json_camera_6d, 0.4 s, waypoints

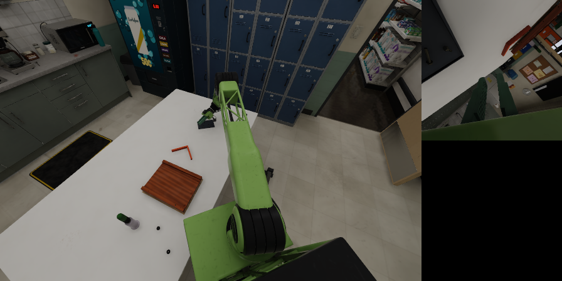R -105 -139 1278, -69 72 -11, 45 30 -85, 21. Base. Head -19 50. Camera 964, 0 -64 -77
{"arm": {"position": [-0.105, -0.139, 1.278], "rotation": [0.577, 0.627, 0.524, 0.445, 0.296, -0.845], "gripper": 0.021}, "base": [0.000, 0.000, 0.000], "head": [-0.335, 0.872]}

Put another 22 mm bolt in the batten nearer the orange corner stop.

{"arm": {"position": [-0.073, -0.173, 1.336], "rotation": [0.400, 0.324, 0.857, 0.740, 0.438, -0.511], "gripper": 0.021}, "base": [0.000, 0.000, 0.000], "head": [-0.333, 0.872]}
